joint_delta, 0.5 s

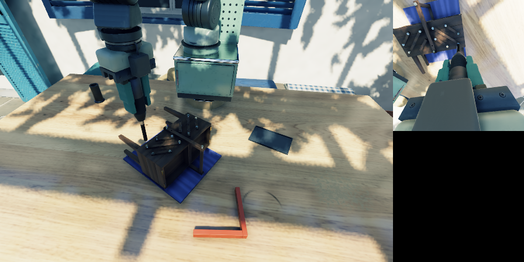R joints 20 31 13 101 -9 49 -64, 478 -118 269, 1 0 -100, 87 -49 1, 32. Camera 816 61 502, -74 -9 -66, -14 99 1

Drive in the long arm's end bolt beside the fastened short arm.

R500517496513494470501490
